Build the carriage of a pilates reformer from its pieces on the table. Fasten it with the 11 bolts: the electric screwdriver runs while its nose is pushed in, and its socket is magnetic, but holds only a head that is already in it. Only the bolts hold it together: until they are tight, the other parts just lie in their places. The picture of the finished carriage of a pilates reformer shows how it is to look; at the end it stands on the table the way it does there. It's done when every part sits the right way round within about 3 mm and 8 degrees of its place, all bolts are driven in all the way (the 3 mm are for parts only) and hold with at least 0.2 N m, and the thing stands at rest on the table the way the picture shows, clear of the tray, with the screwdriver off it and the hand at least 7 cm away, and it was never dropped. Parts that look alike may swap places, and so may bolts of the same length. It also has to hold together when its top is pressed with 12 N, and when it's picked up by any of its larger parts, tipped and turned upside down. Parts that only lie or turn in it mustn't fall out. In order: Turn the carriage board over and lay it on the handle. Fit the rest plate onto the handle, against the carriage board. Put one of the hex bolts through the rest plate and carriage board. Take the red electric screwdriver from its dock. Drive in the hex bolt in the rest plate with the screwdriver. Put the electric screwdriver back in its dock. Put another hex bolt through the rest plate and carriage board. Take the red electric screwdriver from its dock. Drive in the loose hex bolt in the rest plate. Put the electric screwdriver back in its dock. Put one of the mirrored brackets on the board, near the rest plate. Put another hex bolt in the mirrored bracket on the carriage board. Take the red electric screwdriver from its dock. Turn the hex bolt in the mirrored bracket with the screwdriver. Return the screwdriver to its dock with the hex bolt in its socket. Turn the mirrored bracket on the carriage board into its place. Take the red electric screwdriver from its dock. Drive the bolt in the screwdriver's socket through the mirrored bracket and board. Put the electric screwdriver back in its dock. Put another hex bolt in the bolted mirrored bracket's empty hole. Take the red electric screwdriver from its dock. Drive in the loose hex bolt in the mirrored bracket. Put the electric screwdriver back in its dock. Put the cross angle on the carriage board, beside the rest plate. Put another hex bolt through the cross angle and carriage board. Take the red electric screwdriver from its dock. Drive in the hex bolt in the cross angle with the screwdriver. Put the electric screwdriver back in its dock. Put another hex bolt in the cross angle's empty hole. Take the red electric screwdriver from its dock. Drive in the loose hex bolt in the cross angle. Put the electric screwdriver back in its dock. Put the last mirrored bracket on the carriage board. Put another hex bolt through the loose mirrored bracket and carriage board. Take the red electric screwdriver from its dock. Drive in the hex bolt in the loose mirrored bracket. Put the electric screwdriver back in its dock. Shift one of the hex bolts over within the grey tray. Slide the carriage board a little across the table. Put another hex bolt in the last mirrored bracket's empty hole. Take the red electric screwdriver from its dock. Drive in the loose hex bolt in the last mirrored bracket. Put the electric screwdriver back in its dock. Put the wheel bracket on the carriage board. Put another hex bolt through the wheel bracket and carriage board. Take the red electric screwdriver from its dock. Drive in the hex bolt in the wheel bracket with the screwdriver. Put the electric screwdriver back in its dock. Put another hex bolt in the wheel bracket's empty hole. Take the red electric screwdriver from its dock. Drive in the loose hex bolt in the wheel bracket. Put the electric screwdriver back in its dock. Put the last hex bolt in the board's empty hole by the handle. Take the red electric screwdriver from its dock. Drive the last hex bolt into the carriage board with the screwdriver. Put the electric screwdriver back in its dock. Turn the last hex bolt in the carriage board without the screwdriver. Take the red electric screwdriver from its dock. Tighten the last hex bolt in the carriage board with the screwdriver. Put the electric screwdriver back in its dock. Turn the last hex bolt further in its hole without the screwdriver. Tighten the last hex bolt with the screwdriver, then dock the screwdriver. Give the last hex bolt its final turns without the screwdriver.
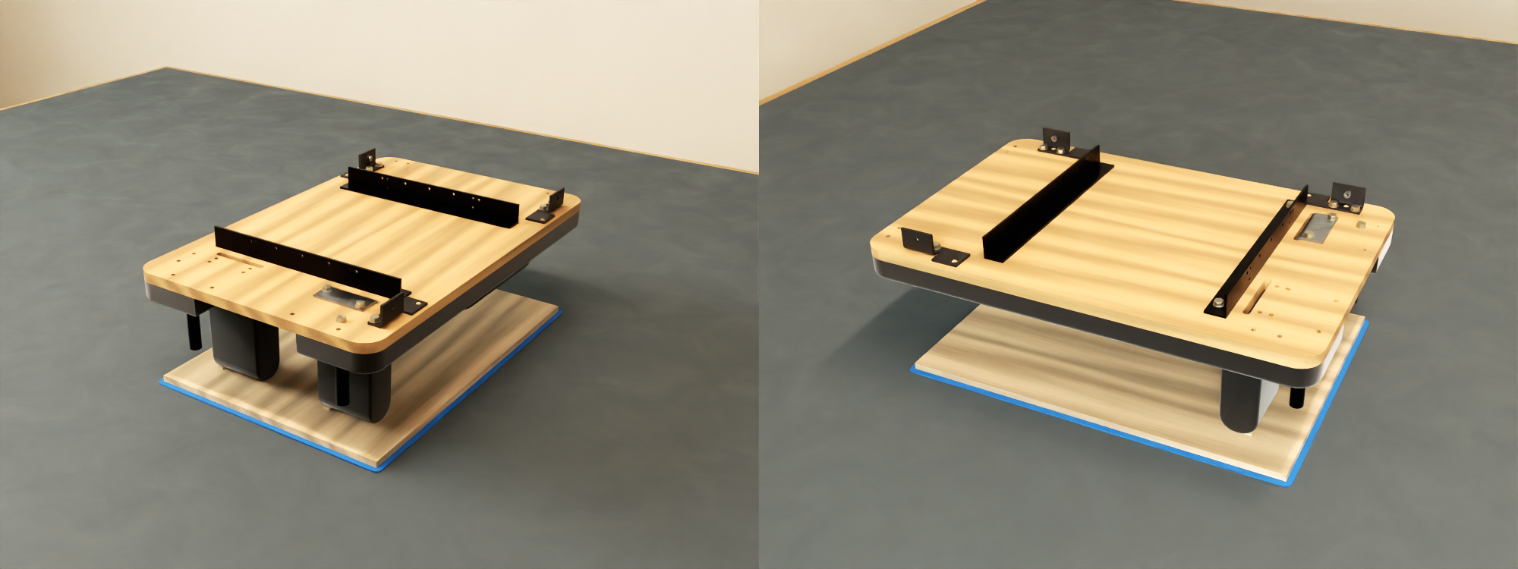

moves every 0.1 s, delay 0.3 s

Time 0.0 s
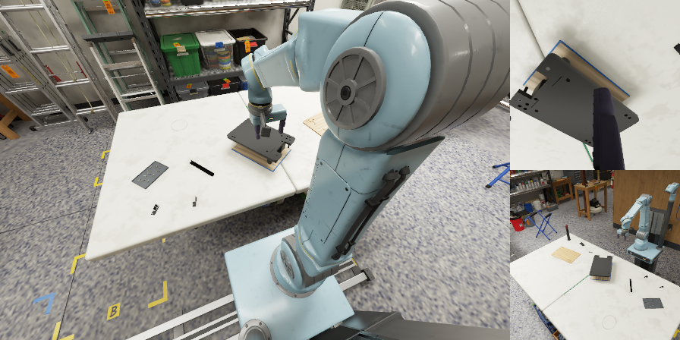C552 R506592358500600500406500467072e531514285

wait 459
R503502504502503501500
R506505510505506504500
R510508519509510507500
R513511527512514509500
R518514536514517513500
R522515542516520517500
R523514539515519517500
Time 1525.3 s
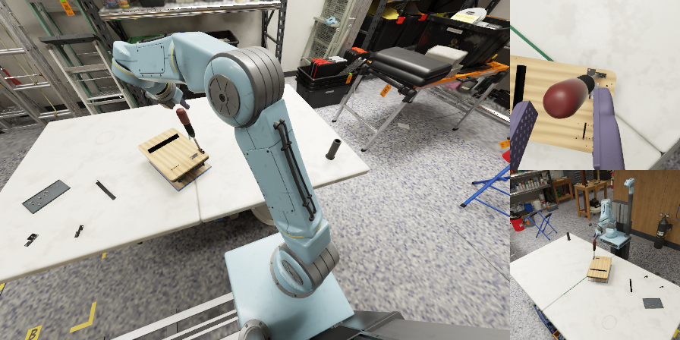C552 R442581387521584550593499462048e498530315

hold
R500501501500500499500
R498506502499500498500
R496511503498500498500
R496513503497500497500
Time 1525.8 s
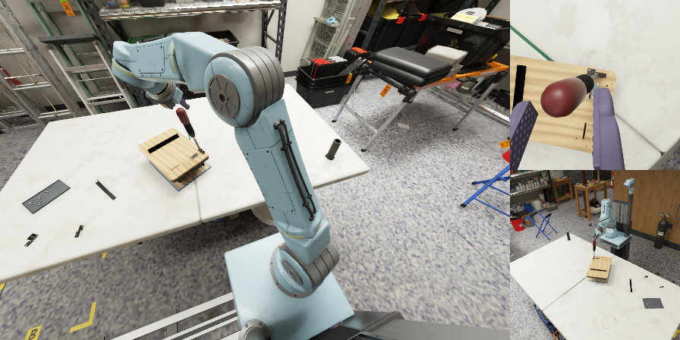C552 R442581387521584550593499462048e498530315

R497512503
R497511503499500498500
R499510502
R499510500499500500500
R499510499
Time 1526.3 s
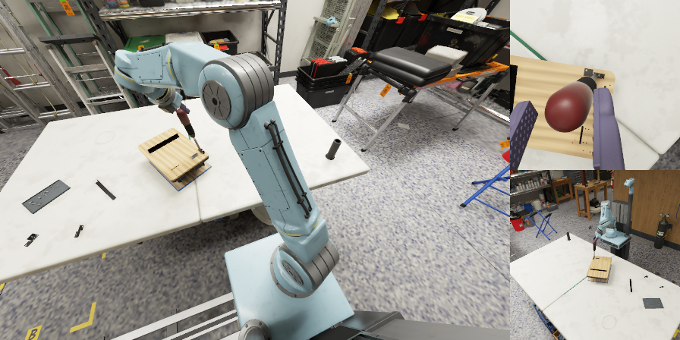C552 R441587388525584547592494462048e494533318

R499509500
R499509500
R500508500
R500506500
R500504500
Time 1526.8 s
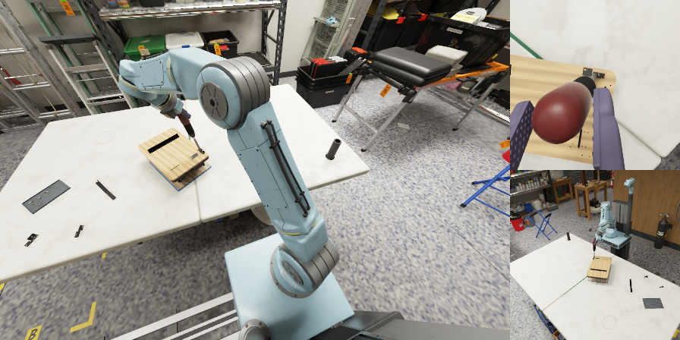C552 R440593388525585547592493462048e493535319

R500502500
hold
hold
hold
hold
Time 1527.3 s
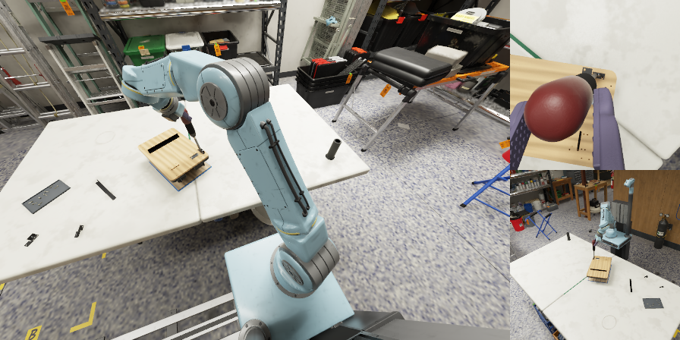C552 R440595388525585547592493462048e493535320

hold
hold
hold
hold
hold
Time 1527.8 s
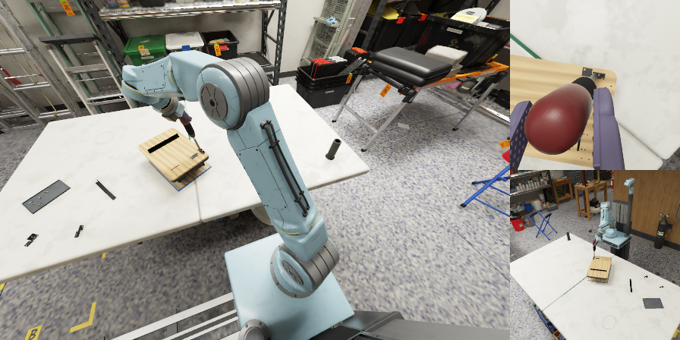C552 R440595388525585547592493462048e493535320

hold
hold
hold
hold
hold
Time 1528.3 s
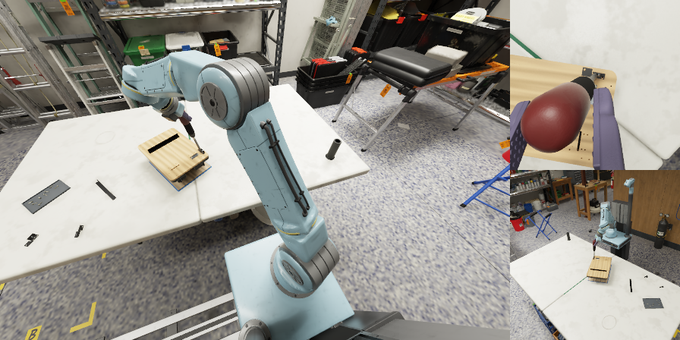C552 R440595388525585547592493462048e493535320

hold
hold
hold
hold
hold
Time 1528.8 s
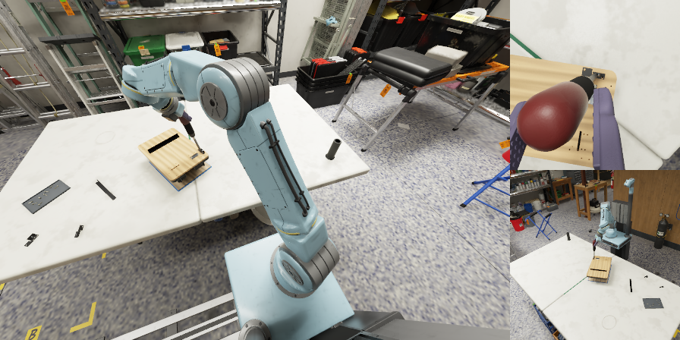C552 R440595388525585547592493462048e493535320

hold
hold
hold
hold
hold
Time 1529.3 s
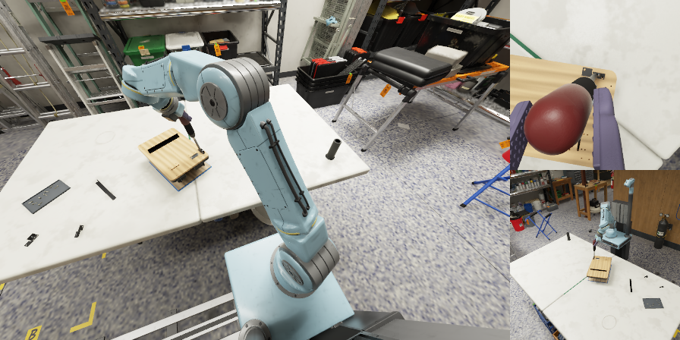C552 R440595388525585547592493462048e493535320

hold
hold
hold
hold
hold
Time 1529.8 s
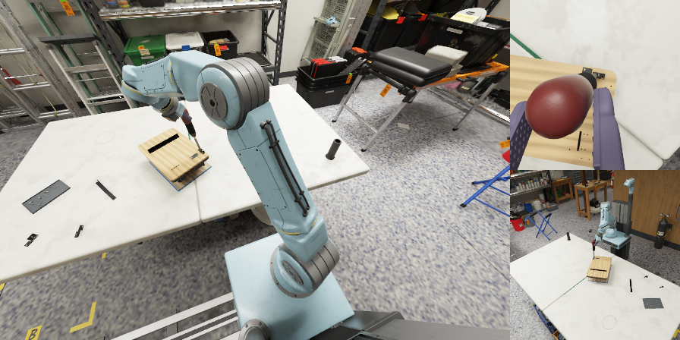C552 R440595388525585547592493462048e493535320

hold
hold
hold
hold
hold
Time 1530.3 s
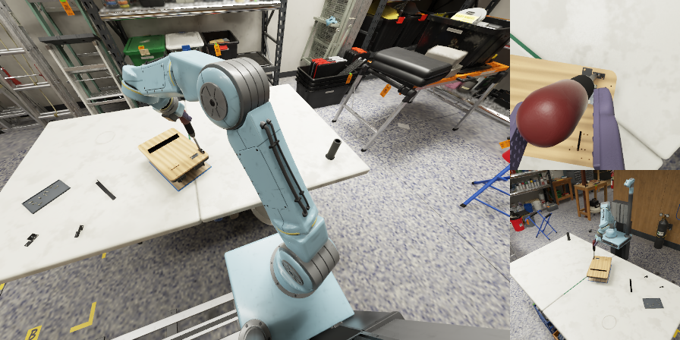C552 R440595388525585547592493462048e493535320

hold
hold
hold
hold
hold
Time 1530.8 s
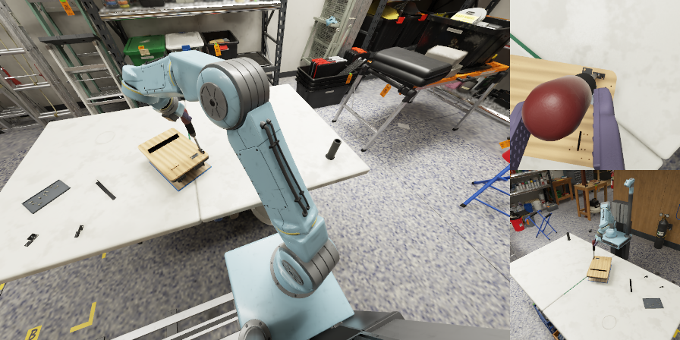C552 R440595388525585547592493462048e493535320

hold
hold
hold
hold
hold
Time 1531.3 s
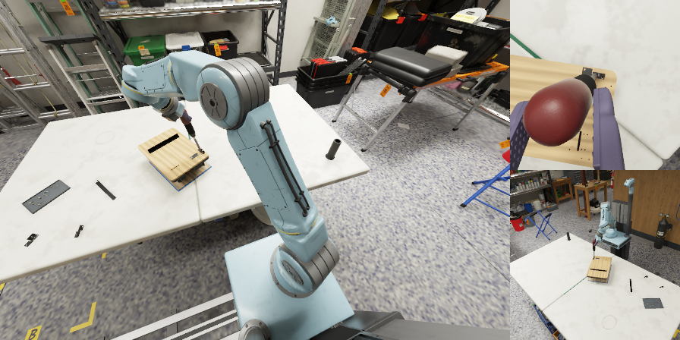C552 R440595388525585547592493462048e493535320

hold
hold
hold
hold
hold
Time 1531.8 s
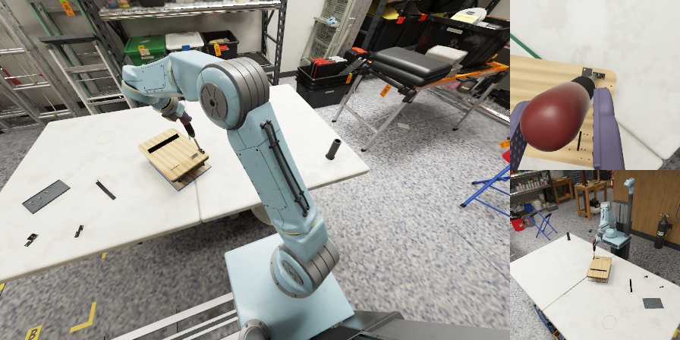C552 R440595388525585547592493462048e493535320

hold
hold
hold
hold
hold
hold
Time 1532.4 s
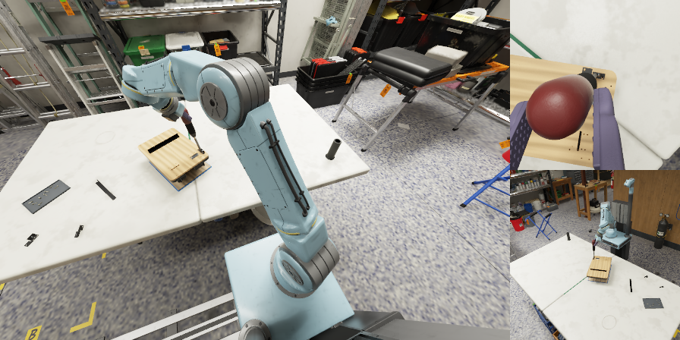C552 R440595388525585547592493462048e493535320

hold
hold
hold
hold
hold
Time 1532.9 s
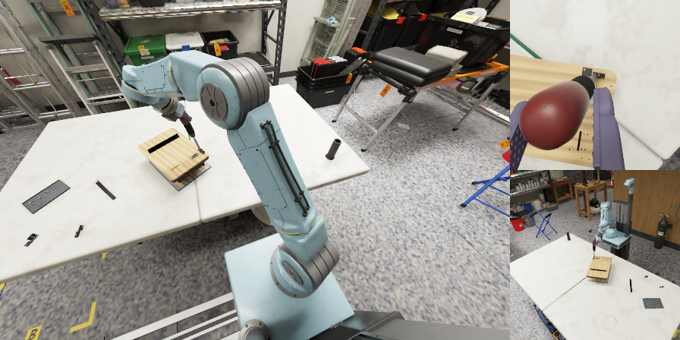C552 R440595388525585547592493462048e493535320

hold
hold
hold
hold
hold
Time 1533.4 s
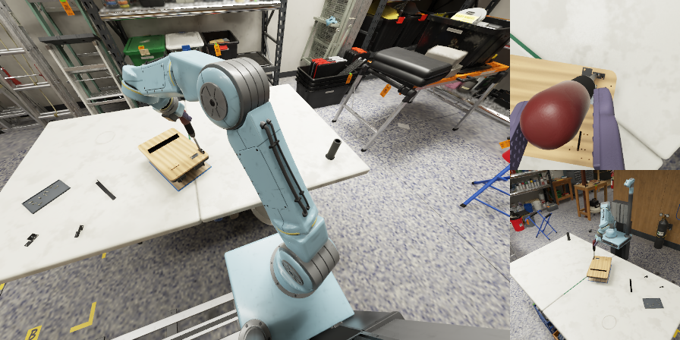C552 R440595388525585547592493462048e493535320

hold
hold
hold
hold
hold
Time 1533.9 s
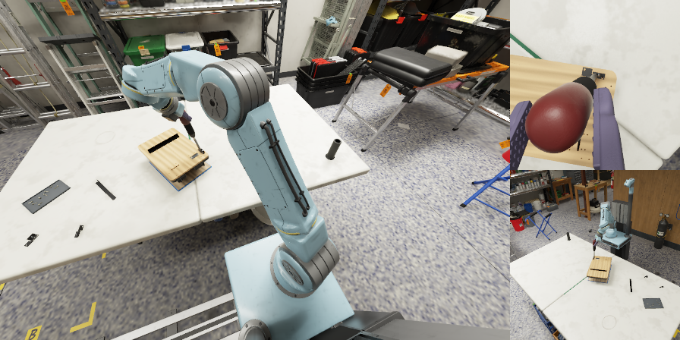C552 R440595388525585547592493462048e493535320

hold
hold
hold
hold
hold
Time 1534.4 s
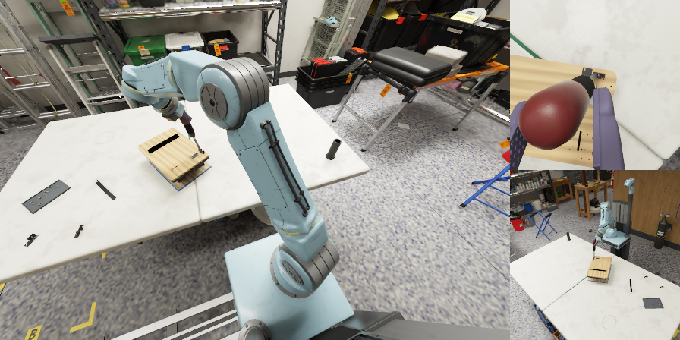C552 R440595388525585547592493462048e493535320

R499500501
R499501503499500499500
R498501504
R497501503499500500500
R498501502499500500500
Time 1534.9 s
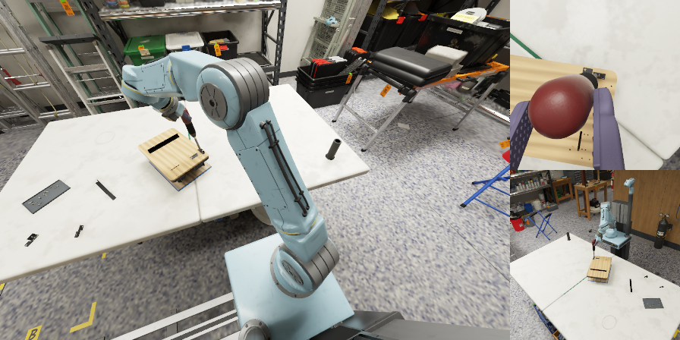C552 R440595389525585546592493462048e493535320

hold
hold
R500500500500500500477
R500500500
hold
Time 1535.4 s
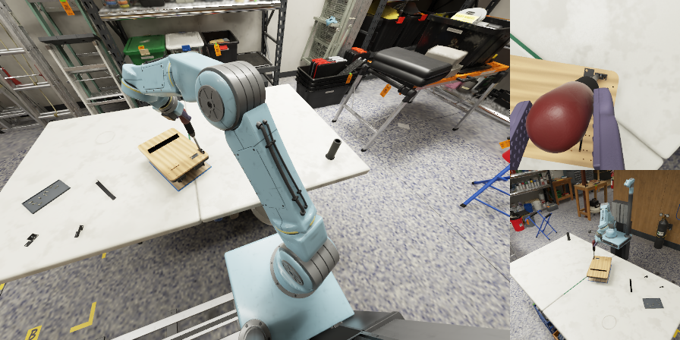C552 R439596390526585545592492462048e491537322

hold
hold
hold
hold
hold
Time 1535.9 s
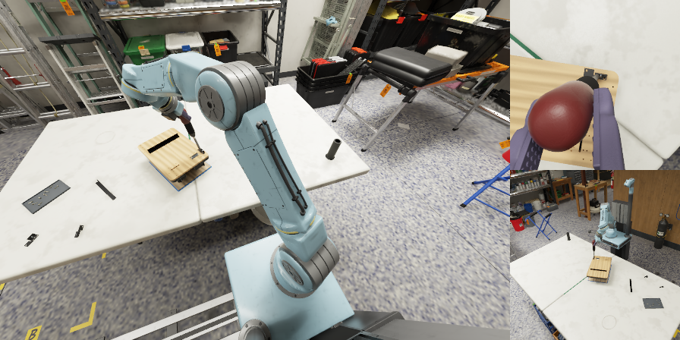C552 R439595390526585545592492462035e491537322

hold
hold
hold
hold
hold
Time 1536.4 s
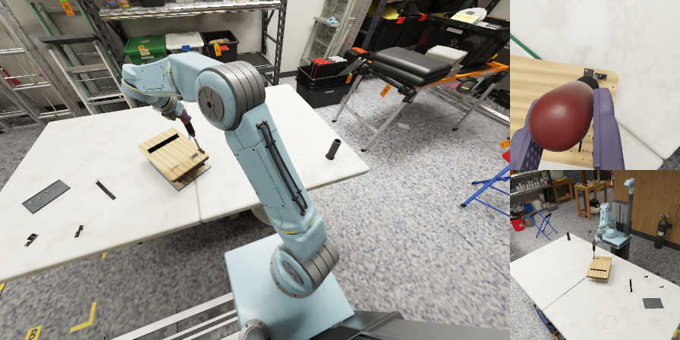C552 R439595390526585545592491462035e491537322

hold
hold
hold
hold
hold
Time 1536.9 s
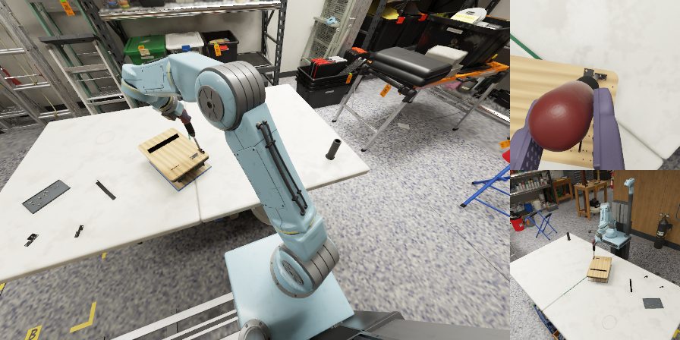C552 R439595390526585545592491462035e491537322

hold
hold
hold
hold
hold
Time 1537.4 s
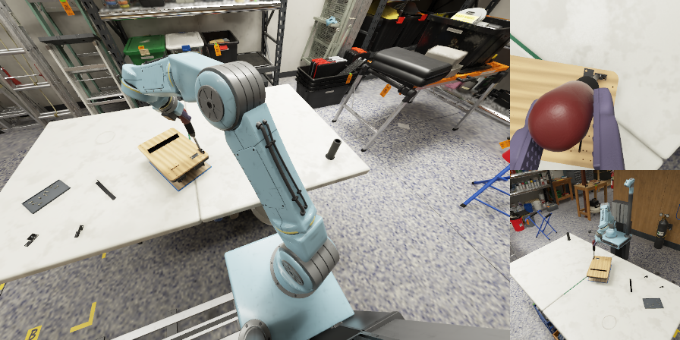C552 R439595390526585545592491462035e491537322

hold
hold
hold
hold
hold
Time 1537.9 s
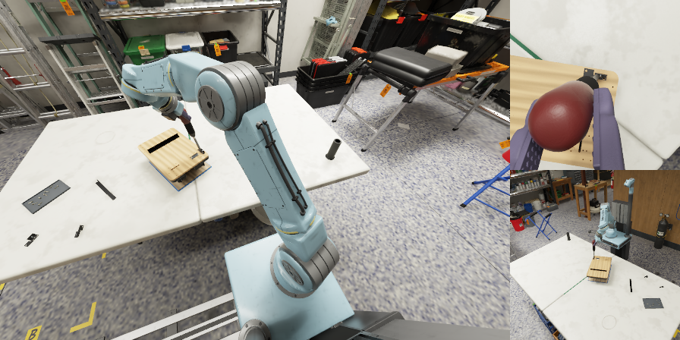C552 R439595390526585545592491462035e491537322

hold
hold
hold
hold
hold
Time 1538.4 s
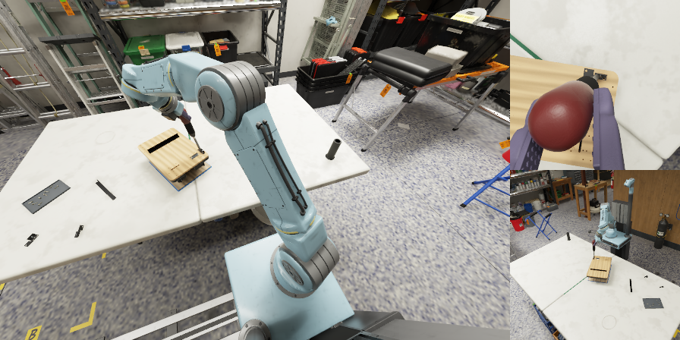C552 R439595390526585545592491462035e491537322

hold
hold
hold
hold
hold
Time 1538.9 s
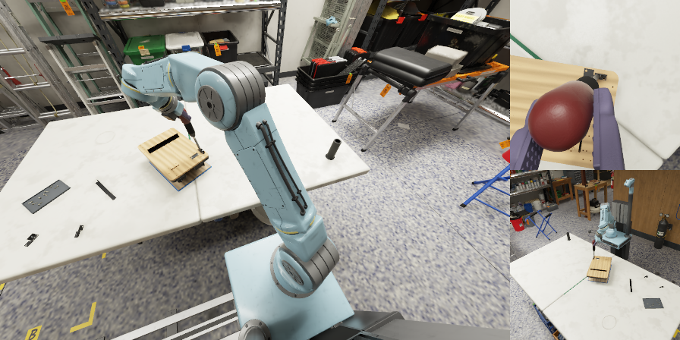C552 R439595390526585545592491462035e491537322

hold
hold
hold
hold
hold
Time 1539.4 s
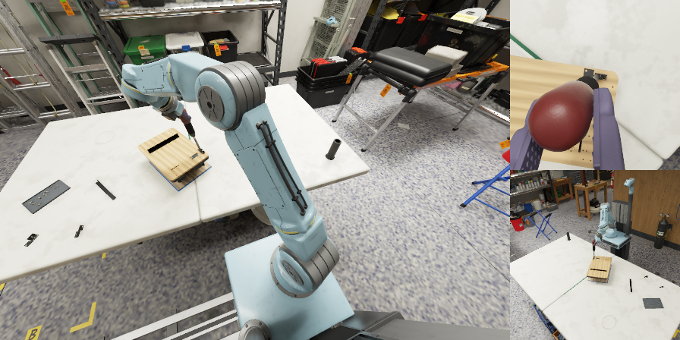C552 R439595390526585545592491462035e491537322

hold
hold
hold
hold
hold
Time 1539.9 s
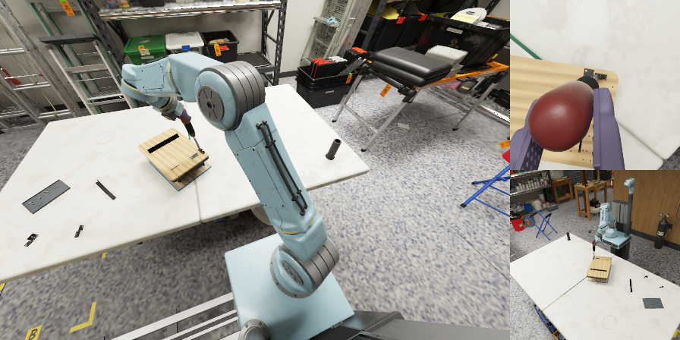C552 R439595390526585545592491462035e491537322

hold
hold
hold
hold
hold
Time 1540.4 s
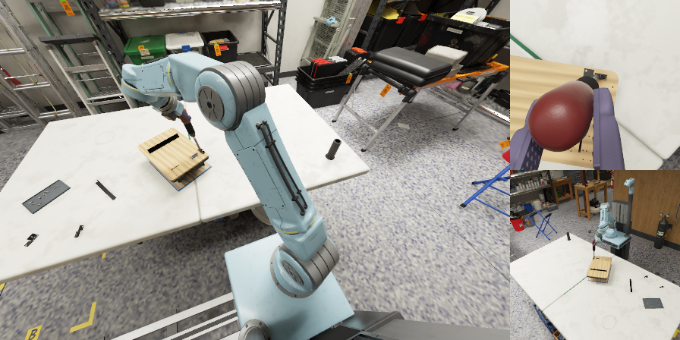C552 R439595390526585545592491462035e491537322

hold
hold
hold
hold
hold
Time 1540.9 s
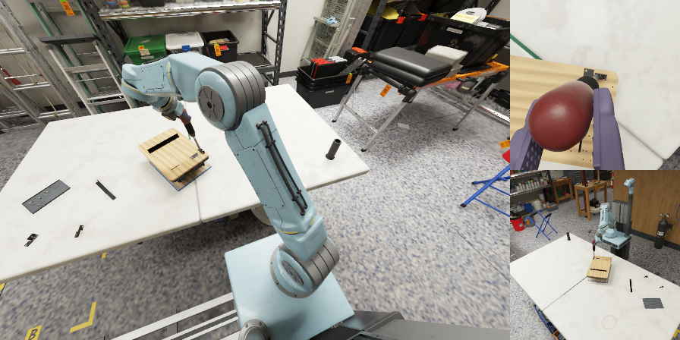C552 R439595390526585545592491462035e491537322

hold
hold
hold
hold
R499500500
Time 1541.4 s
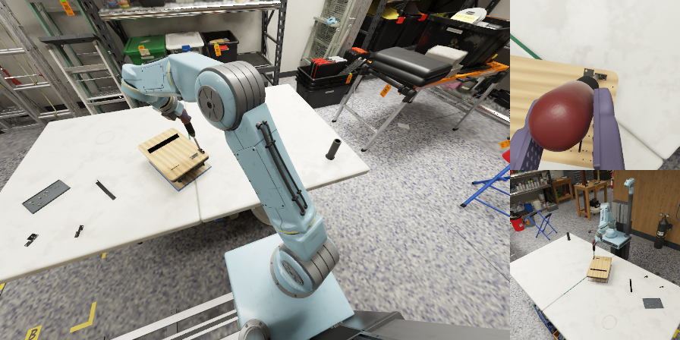C552 R439595390526585545592491462035e491537322

R497500500500500499500
R495500500500500498500
R494500500499500497500
R495500500499500498500
hold
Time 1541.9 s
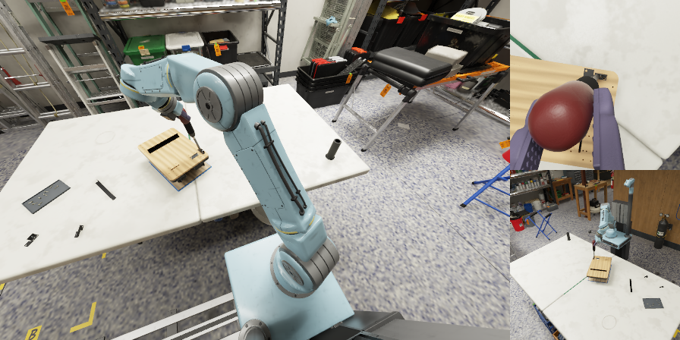C552 R438595390528585545592490462035e490538322

hold
hold
hold
hold
hold
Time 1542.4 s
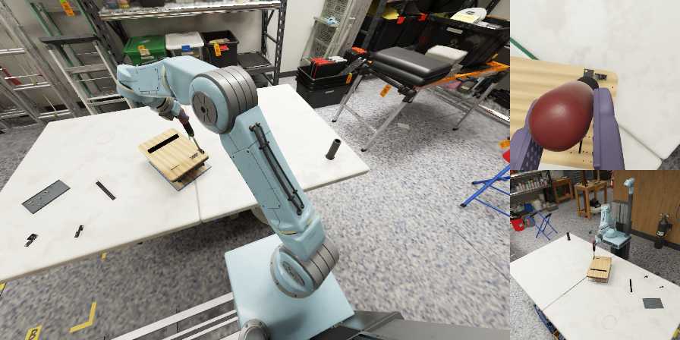C552 R437595390530584545592488462035e488539322

hold
hold
hold
hold
hold
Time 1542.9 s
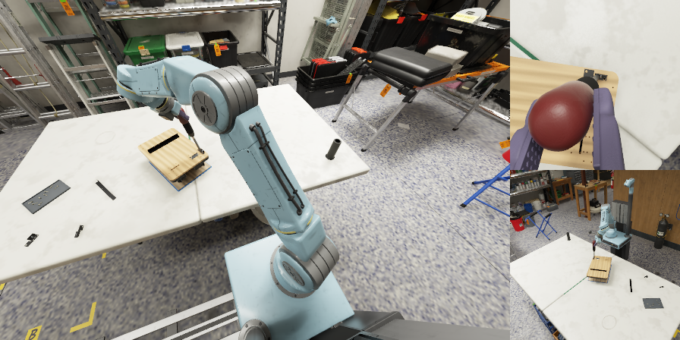C552 R437595390530584545592488462035e488539322

hold
hold
hold
hold
hold
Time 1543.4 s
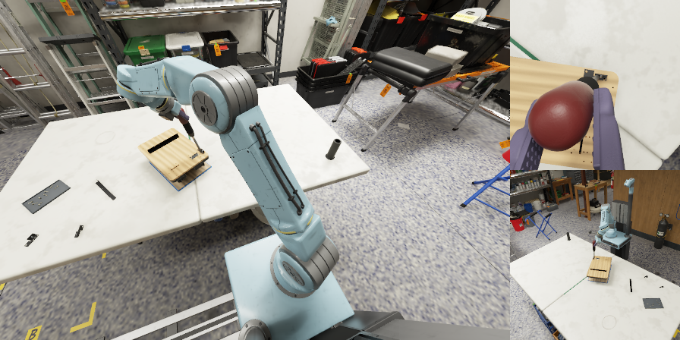C552 R437595390530584545592488462035e488539322

hold
hold
hold
hold
hold
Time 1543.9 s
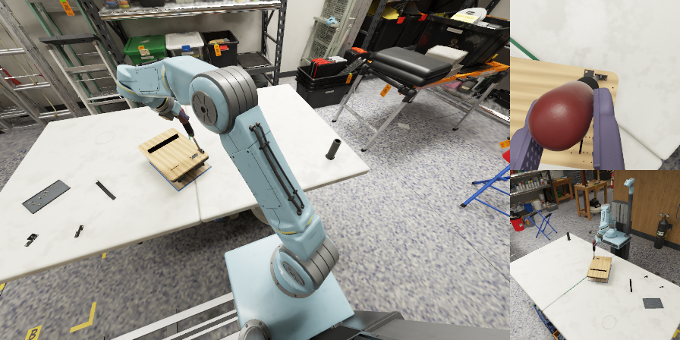C552 R437595390530584545592488462035e488539322

R498501499
hold
hold
hold
hold
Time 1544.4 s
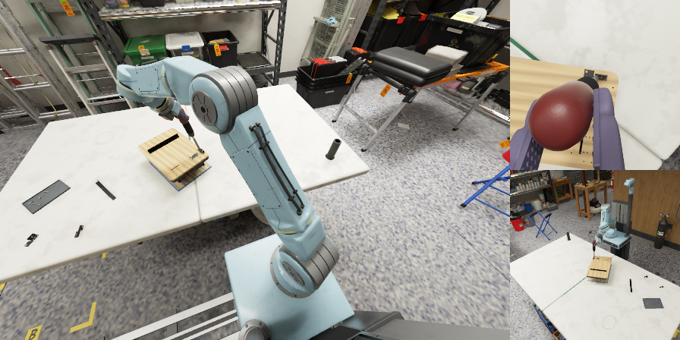C552 R437595390530584545592488462035e488539322

hold
hold
hold
hold
hold
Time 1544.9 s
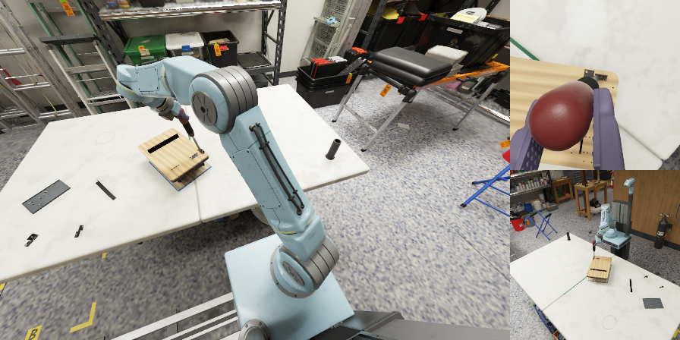C552 R437595390530584545592488462035e488539322

hold
R498501499499500500500
hold
hold
hold
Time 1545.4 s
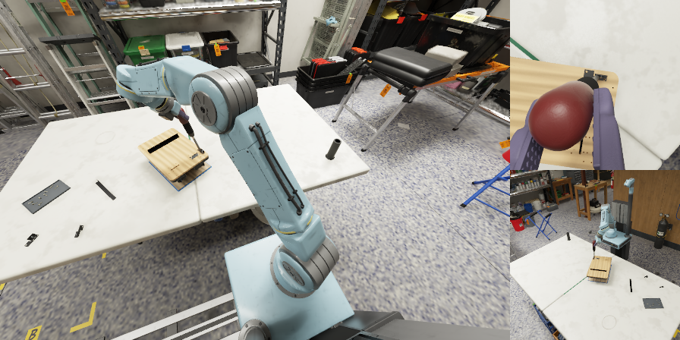C552 R437595390530584545592488462035e488539322

hold
hold
hold
hold
hold
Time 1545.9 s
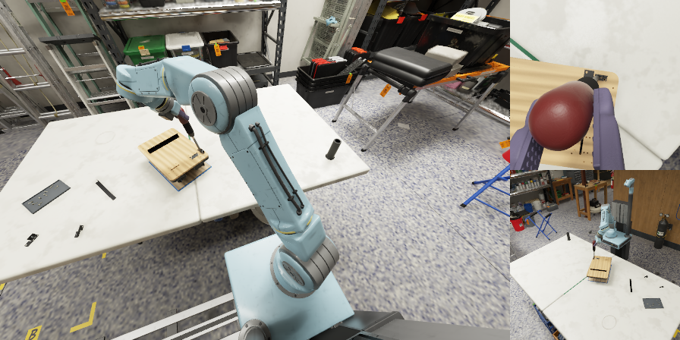C552 R437595390530584545592488462035e488539322

hold
hold
hold
hold
hold
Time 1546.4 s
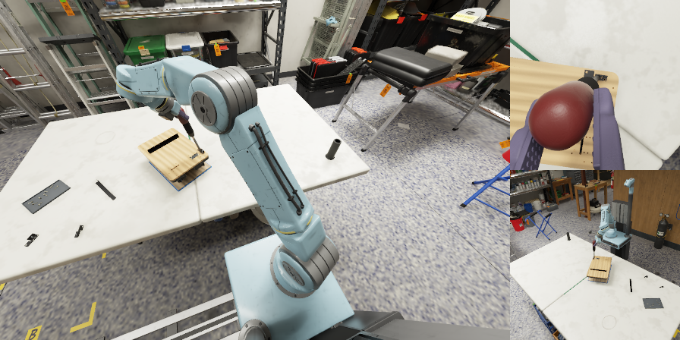C552 R437595390530584545592488462035e488539322

hold
hold
hold
hold
hold
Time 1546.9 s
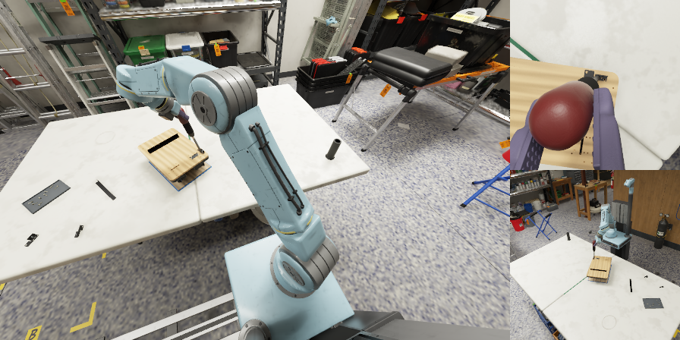C552 R437595390530584545592488462034e488539322

hold
hold
hold
hold
hold
